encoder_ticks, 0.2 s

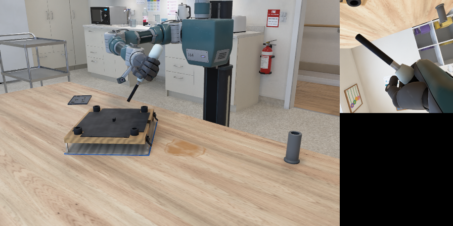R joints 86 16 -92 86 -11 -7 -31, 659 226 277, 80 50 33, -29 80 -52, 0, tips 35 64 103, 20 38 67, 5 36 68, -9 33 63, -22 31 60. Torso joints 591. Base. Camera 1320 997 472, -68 -66 -32, -69 72 -1
3023,2235,996,3024,1927,1966,1697,0,35,64,103,20,38,67,5,36,68,-9,33,63,-22,31,60,591,0,0,2048

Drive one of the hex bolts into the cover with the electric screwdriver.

3036,2300,974,3043,1887,2057,1659,0,34,65,102,21,46,57,5,44,60,-10,42,55,-23,40,47,591,0,0,2048
